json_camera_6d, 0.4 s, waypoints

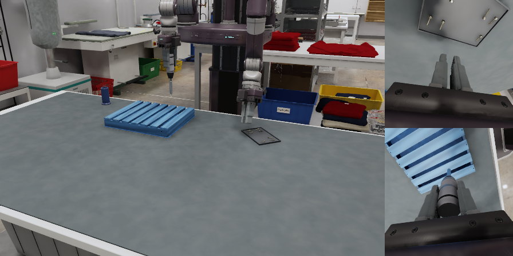R -96 -274 1386, 0 92 39, 61 -31 73, 33. L 214 -30 1283, -12 99 0, 56 7 -83, 12. Base. Camera 532, 0 -92 -38
{"right": {"position": [-0.096, -0.274, 1.386], "rotation": [-0.791, -0.235, 0.566, 0.612, -0.307, 0.728], "gripper": 0.033}, "left": {"position": [0.214, -0.030, 1.283], "rotation": [0.822, 0.098, 0.561, 0.556, 0.069, -0.828], "gripper": 0.012}, "base": [0.000, 0.000, 0.000]}

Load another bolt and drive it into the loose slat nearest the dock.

{"right": {"position": [-0.151, -0.285, 1.476], "rotation": [-0.854, -0.204, 0.479, 0.520, -0.334, 0.786], "gripper": 0.000}, "left": {"position": [0.267, -0.008, 1.266], "rotation": [0.909, -0.217, 0.356, 0.412, 0.334, -0.848], "gripper": 0.012}, "base": [0.000, 0.000, 0.000]}
